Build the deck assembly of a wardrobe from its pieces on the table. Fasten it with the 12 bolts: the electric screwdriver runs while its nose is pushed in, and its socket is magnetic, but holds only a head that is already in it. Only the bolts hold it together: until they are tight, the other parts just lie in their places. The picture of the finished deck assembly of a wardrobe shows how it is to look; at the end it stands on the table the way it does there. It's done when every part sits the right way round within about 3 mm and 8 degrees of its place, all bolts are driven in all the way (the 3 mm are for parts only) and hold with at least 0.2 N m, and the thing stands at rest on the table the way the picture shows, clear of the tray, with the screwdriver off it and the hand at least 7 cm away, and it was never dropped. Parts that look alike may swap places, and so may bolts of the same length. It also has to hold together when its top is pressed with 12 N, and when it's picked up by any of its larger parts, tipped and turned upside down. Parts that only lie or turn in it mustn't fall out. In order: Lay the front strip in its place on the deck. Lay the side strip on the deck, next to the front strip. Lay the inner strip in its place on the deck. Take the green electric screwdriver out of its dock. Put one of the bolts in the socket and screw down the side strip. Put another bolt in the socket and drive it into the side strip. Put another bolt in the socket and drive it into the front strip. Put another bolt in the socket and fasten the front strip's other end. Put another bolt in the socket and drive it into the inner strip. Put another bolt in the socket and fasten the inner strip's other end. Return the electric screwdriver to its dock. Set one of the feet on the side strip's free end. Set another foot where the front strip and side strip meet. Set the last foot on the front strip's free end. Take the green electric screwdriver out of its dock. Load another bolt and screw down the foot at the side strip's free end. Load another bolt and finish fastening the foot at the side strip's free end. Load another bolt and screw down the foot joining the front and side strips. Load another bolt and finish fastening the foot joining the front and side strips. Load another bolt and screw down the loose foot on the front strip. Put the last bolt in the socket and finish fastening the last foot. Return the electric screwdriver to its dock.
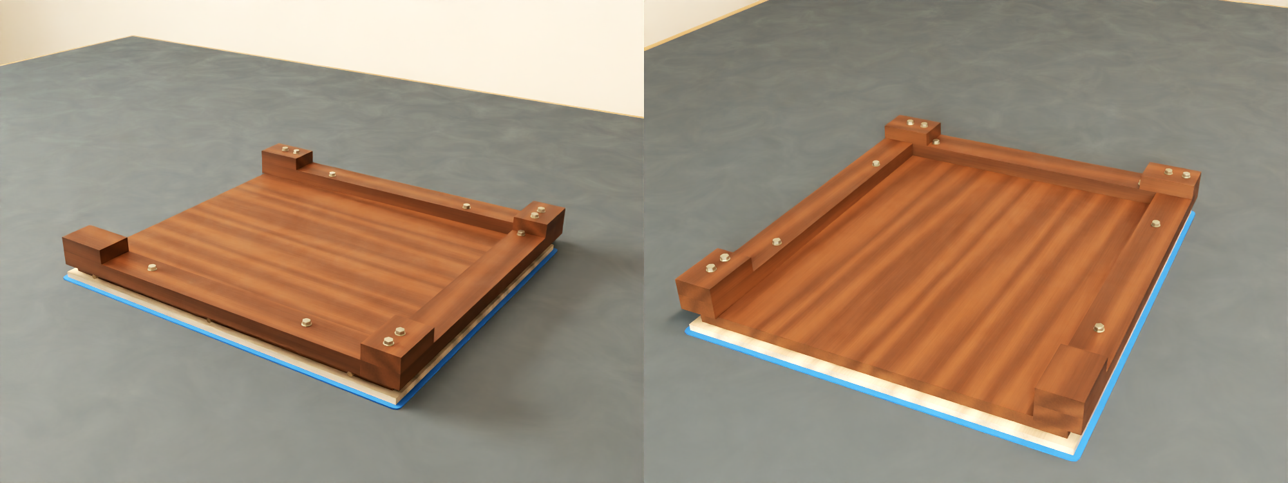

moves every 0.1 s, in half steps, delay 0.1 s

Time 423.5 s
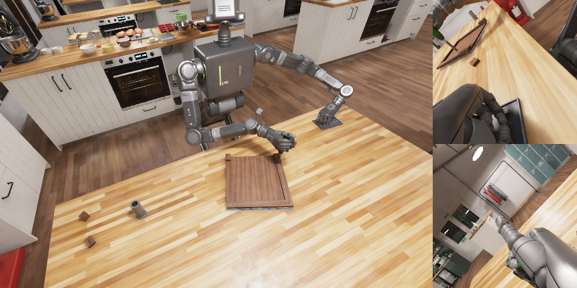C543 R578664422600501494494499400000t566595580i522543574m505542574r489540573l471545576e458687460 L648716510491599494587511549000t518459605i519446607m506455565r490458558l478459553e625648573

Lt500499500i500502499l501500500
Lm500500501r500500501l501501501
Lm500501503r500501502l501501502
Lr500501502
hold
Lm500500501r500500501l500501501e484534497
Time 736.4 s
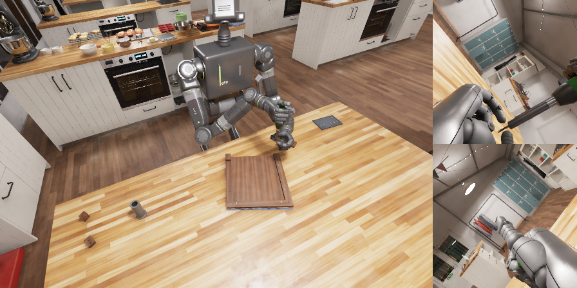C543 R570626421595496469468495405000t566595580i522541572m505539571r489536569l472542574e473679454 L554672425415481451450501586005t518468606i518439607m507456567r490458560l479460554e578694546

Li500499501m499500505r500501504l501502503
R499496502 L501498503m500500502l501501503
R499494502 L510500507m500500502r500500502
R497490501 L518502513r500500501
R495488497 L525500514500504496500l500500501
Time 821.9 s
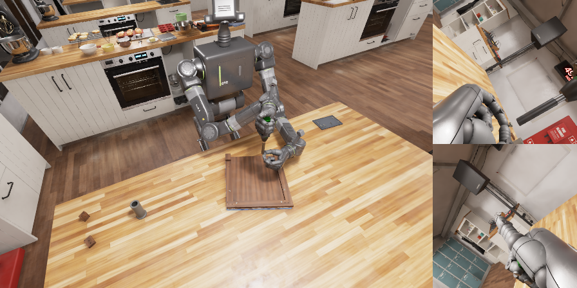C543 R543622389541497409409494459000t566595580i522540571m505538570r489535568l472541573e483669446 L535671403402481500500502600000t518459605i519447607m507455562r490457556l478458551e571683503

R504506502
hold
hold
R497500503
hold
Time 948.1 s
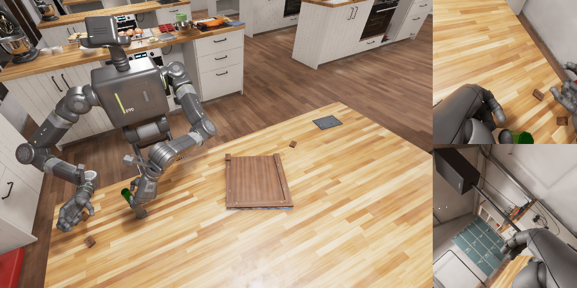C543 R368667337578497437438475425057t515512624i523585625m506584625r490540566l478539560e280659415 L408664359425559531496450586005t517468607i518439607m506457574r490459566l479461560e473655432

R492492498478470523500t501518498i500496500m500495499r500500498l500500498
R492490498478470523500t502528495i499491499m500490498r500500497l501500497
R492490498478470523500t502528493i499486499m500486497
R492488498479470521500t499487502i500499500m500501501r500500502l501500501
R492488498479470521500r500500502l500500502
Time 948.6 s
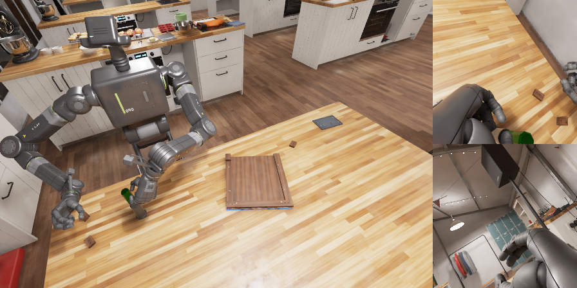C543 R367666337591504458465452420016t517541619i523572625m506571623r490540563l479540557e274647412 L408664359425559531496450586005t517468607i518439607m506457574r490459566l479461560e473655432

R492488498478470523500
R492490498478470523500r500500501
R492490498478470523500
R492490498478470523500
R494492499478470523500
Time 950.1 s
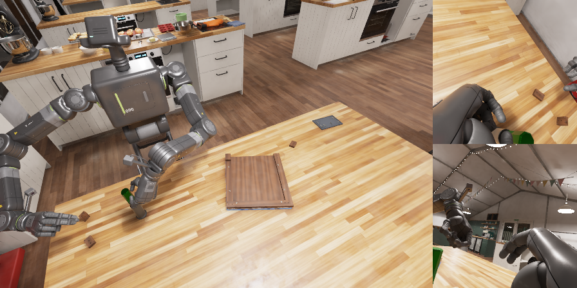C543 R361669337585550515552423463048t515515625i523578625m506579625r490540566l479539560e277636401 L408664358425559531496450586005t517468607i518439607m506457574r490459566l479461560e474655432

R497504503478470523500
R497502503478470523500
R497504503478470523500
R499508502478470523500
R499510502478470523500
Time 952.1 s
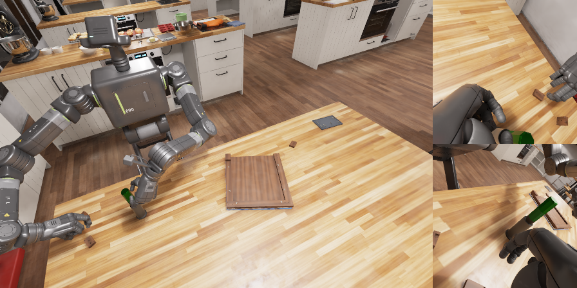C543 R354690337506600506569492572048t515515625i523578625m506579625r490540566l479539560e301634380 L408664358425559531496450586005t517468607i518439607m506457574r490459566l479461560e474655432

R497510505491488509500
R500502504496494505500
hold
hold
R501498503
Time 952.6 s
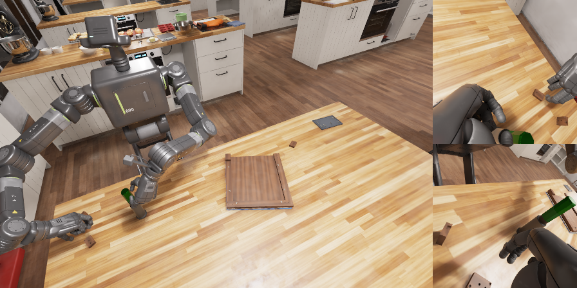C543 R353692337500600500563500577048t515515625i523578625m506579625r490540566l479539560e301634379 L408664358425559531496450586005t517468607i518439607m506457574r490459566l479461560e474655432

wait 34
R501498503
R502510501
R502524501
R501546498
R499560497
R499562497
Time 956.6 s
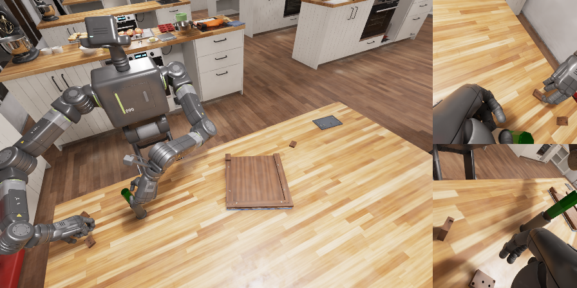C543 R353699337500600501563500577048t515515625i523578625m506579625r490540566l479539560e303636379 L408664358425559531496450586005t517468607i518439607m506457574r490459566l479461560e474655432

R500556500
R500544500
R501536503
R501524503
R501514503
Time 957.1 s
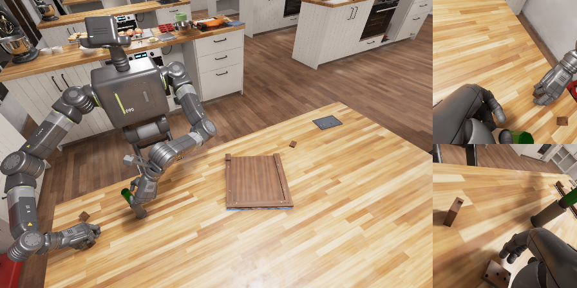C543 R353711336500600501564500577048t515515625i523578625m506579625r490540566l479539560e307641379 L408664358425559531496450586005t517468607i518439607m506457574r490459566l479461560e474655432

hold
Rt500505500i500497500m500497500
Rt500510500i500492500m500492500
Rt500514500i500488500m500488500
Rt500512500i500488500m500488500
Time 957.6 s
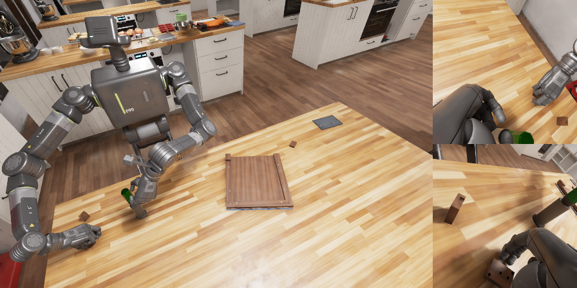C543 R353712336500600500563500577037t515521625i523573625m506574625r490540566l479539560e307642379 L408664358425559531496450586005t517468607i518439607m506457574r490459566l479461560e474655432

Rt500510500i500489500m500488500
Rt501504498i500499499m500499499
Rt501510496i499497498m500498497r500500497l500500498
Rt502516494i499495497m500496496l501500497
Rt501515496r500500497
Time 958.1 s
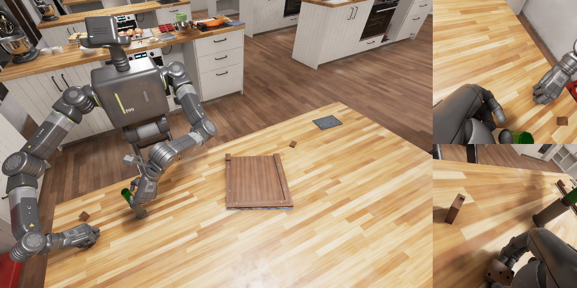C543 R353712336500600500563500577025t515527624i523567625m506568625r490540565l478540559e307642379 L408664358425559531496450586005t517468607i518439607m506457574r490459566l479461560e474655432

Ri499493498m500493498r500500497l501501497
Rr500500497
Rl500500498
R501498503t501514496r500501497l500500498
Rl500500498
Rr500501497l500501498e501508503
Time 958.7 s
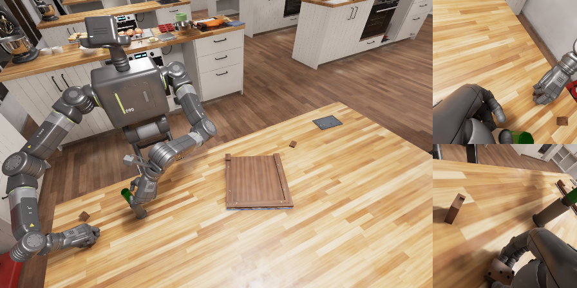C543 R353712336500600500563500577024t515528624i523567625m506567625r490540559l479540554e307642379 L408664358425559531496450586005t517468607i518439607m506457574r490459566l479461560e474655432

Rl500501498 Li499499501
Rr500501498l500501498 Lt500506507i499492509m500499508
Lt500516515i498478517m499492528
Rr500501499 Lt500533517i501465516m498465546
Rr500502499 Lt500535511i505466507m498443542
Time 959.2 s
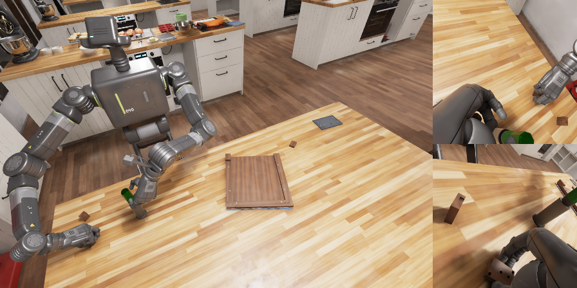C543 R353712336500600500563500577024t515528624i523567625m506567625r490541557l478542551e307643379 L408664358425559531496450586024t518478617i516423622m505455592r490459566l479461560e474655432

Lt499528502i505479500m501446523
Lt498515498i505491498m502470504
Li503497499m502487499
hold
hold
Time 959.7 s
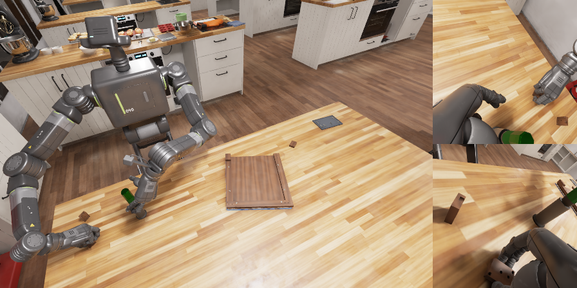C543 R353712336500600500563500577024t515528624i523567625m506567625r490543556l478542551e307643379 L408664358425559531496450586096t516512623i523397625m506396625r490459566l479461560e474655432

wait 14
Lt499493502i500499500m500502501
R501492503 L505498503498498504500t499488502i500505500m500508501
R499484502 L515496500497496507500t500484501i500510500m500512500
R501462503 L529496500495492515500t500488500i501510500m500511500
R503442503500502500500 L543494498491488524500t500491499i501509499m500511499
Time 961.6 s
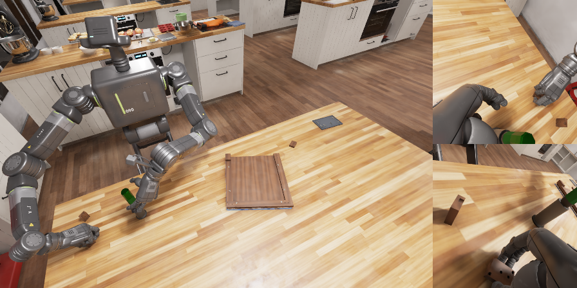C543 R353711336500600500563500577024t515528624i523567625m506567625r490543556l478542551e307642379 L410664358423557529496451587079t515499625i523406626m506403626r490459566l479461560e474656433

R509424504501504498500 L552496497488484530500t500497500i500503500m500505500
R518416504504506495500 L554494496487482534500t500498500i500504500m500505500
R537418506509508489500 L557496495489480534500t500497500i500501500m500501500e524536548
R555428505516514483500 L557498495489480534500t500492500i500503500m500503500r500500499l500500499e529530551
R569440508521518479500 L559500496489480534500t500488500i500504500m500504500r500500497l500500497
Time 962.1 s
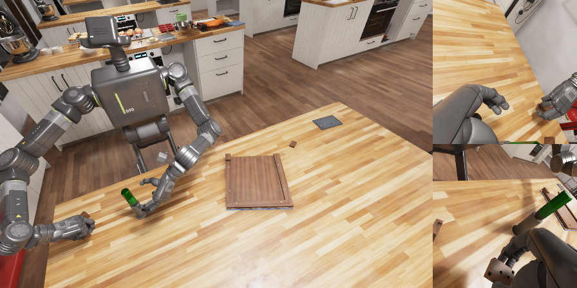C543 R358694337504600504567494574024t515528624i523567625m506567625r490543556l478542551e304637379 L421662356408537513496457590065t515492624i524413626m506411625r490459566l479461560e479665442

R574448506522522475500 L556500497489482534500t500502500i500501500m500502500r500500501l500501500
R579450505523522473500 L554498496488482536500r500500501
R579452505522522475500 L552496497487482534500l500500502
R582452509522522475500 L554498498487480534500
R582456509523522473500 L554498496489480534500
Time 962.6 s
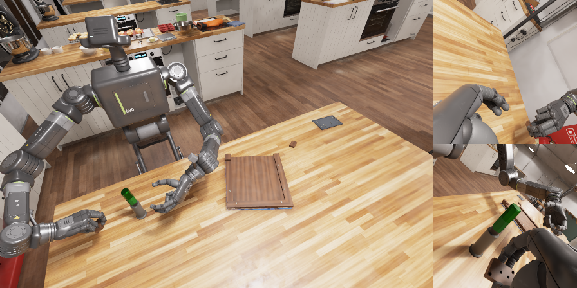C543 R377681338526595520574467558024t515528624i523567625m506567625r490543556l478542551e309638377 L434661354401511496493465593063t515492624i524414626m506414625r490460566l478461560e481673453

R582458509523522473500 L554498496489482534500
R580460508523522473500 L551498495489482534500
R580458508523522473500 L553498496487482534500e482522520
R579458510522522475500 L550498497487482534500e487516518
R583456512522522475500 L551496495487482534500
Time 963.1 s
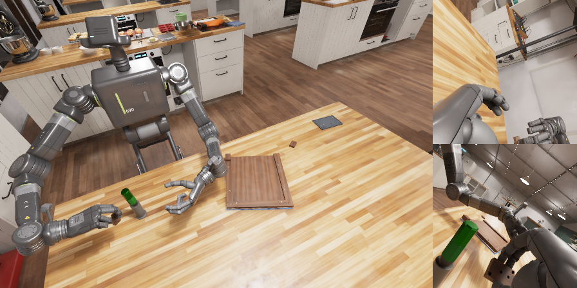C543 R397671340550581530573442536024t515528624i523567625m506567625r490543556l478542551e314643376 L447660352403482481487471595064t515493624i524414626m506414625r490459566l478461560e477680459

R582456513521522474500 L546498495489482533500
R581456511521522472500 L537498497493486525500
R581456511523524473500 L526498501494490517500
R583458512523524473500 L514498502496494509500
R582458513522522475500 L505498503
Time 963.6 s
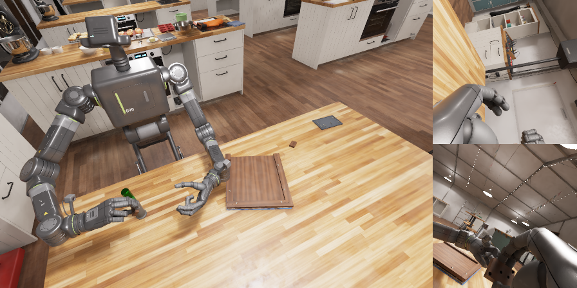C543 R418660342571563532563423510024t515528624i523567625m506567625r490543556l478542551e318649378 L456660350412461473482475595064t515493624i524414626m506414625r490459566l478461560e472683461

R578460512521522474500
R573460509520520476500
R558468507516516479500
R541478508513512486500
R522488506
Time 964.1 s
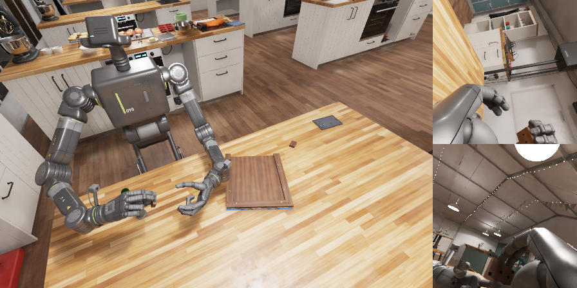C543 R435651344586543529548413488024t515528624i523567625m506567625r490543556l478542551e325657380 L457659350413460472481475595064t515493624i524414626m506414625r490459566l478461560e471684461

hold
hold
hold
hold
hold
L501498503
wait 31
L497496501
L488492497
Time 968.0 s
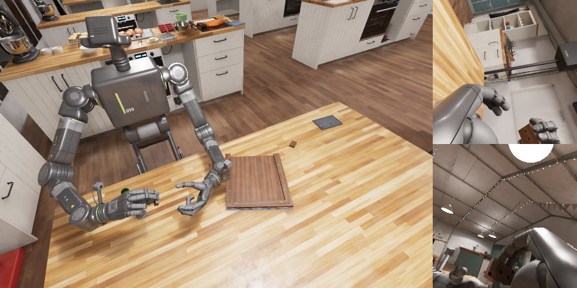C543 R437650344587541528546412486024t515528624i523567625m506567625r490543556l478542551e327659381 L457659350413460472481475595064t515493624i524414626m506414625r490459566l478461560e471684461

L475486493499502502500
L461480489
L451476486500502504500
L451476486
L455476488
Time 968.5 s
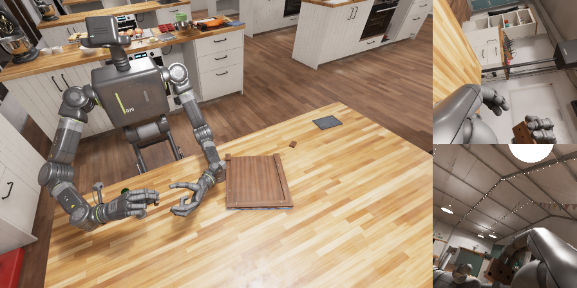C543 R437650344587541528546412486024t515528624i523567625m506567625r490543556l478542551e327659381 L450656348413459473483475595064t515493624i524414626m506414625r490459566l478461560e468683459

L465480490
L470484493
L478488496
L487490499
hold
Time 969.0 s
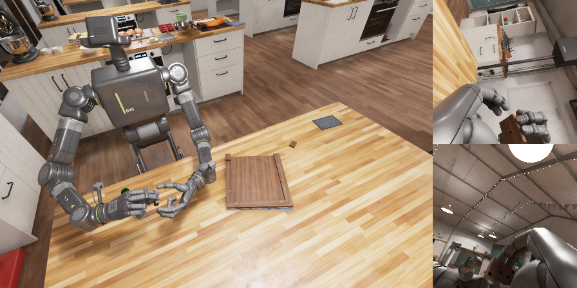C543 R437650344587541528546412486024t515528624i523567625m506567625r490543556l478542551e327659381 L442652345413458473483475595064t515493624i524414626m506414625r490459566l478461560e465683457

Lt500496500i500503500m500503500
Lt500491500i500508500m500509500
Lt500488500i500512500m500512500
Lt500489500i500512500m500512500
Lt500490500i500512500m500512500
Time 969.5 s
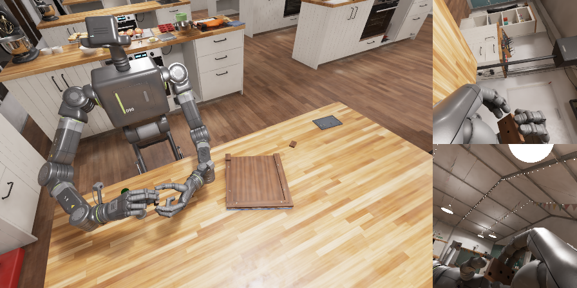C543 R437650344587541528546412486024t515528624i523567625m506567625r490543556l478542551e327659381 L441652345413458473483475595049t515485624i524421626m506421625r490459566l478461560e465683457

Lt500499500i500502500m500502500
Lt500496499i499503499m500502499l501500499
Lt501490498i499505499m500504498r500500497l501500497
Lt501485497i499508498m500507497
hold
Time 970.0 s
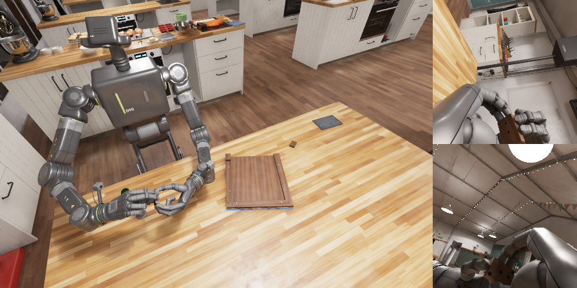C543 R437650344587541528546412486024t515528624i523567625m506567625r490543556l478542551e326659381 L441652345413458473483475595039t515481624i524427626m506427625r490459564l479461558e465683457

Lt501484497i499510498m500509498r500500497l501500498
Ll501500498
Lr500500497l500500498
Lr500500497l500500498
Ll500500498e468506492
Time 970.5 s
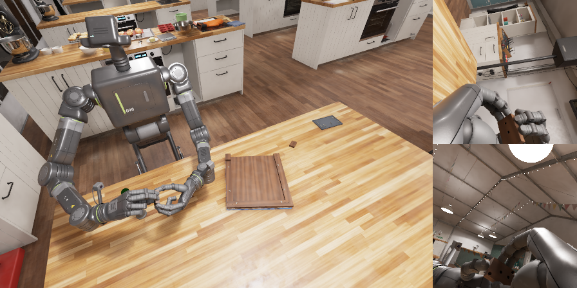C543 R437650344587541528546412486024t515528624i523567625m506567625r490543556l478542551e327659381 L441652345413458473483475595038t515481624i524428625m507427625r491460560l479461555e465683457

Lr499499497l500499498
Ll500499498
hold
Lr500499499l500499499
Ll500499499
Lr500499499
Lr500499499l500499499
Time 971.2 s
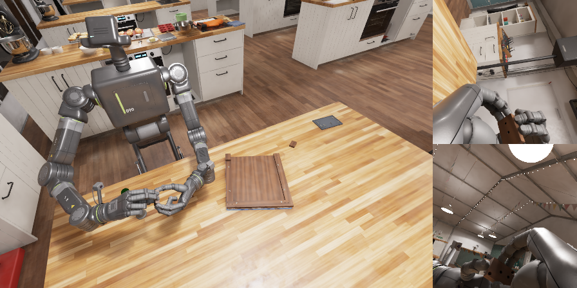C543 R437650344587541528546412486024t515528624i523567625m506567625r490543556l478542551e326659381 L441652345413458473483475595038t515481624i524428625m507427625r490458556l478458551e461684456

hold
Lr500499499
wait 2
Rt501513497i500493499
Rt500506498i500497499m500497499
R501498503t500499500i499500500m500501500
Ri499501500
Rt500499500i500502500m500502500
Rt500498500i500502500m500502500
Rt500497500i500503500m500503500
Rt500490500i500509500m500509500r500499502l500499503
Rt500490500r500498506 Lt501483497
